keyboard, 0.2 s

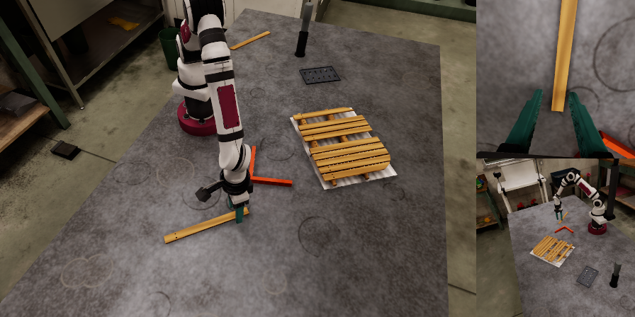R -6 709 363, 0 100 0, -37 0 93, 39. Camera 745, 0 79 61, 100 0 0

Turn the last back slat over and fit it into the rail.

> a34 r9 s19
